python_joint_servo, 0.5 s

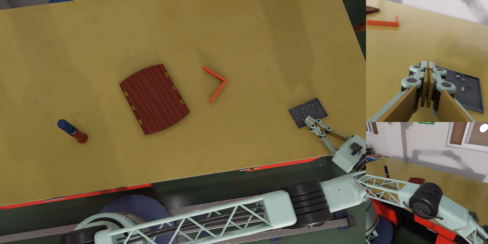R joints 85 78 47 61 99 48, 401 -893 47, 82 47 -31, 50 -86 1, 0. Torso joints 25. Base. Camera 107 -308 1235, 30 -3 -95, -14 -99 -1
arm.servo_j([1.484, 1.362, 0.814, 1.060, 1.723, 0.843])
arm.gripper.move(0.000)
torso.move(0.025)
base.move(0.000, 0.000, 0.000)

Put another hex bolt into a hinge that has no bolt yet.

arm.servo_j([1.488, 1.380, 0.812, 1.090, 1.711, 0.848])
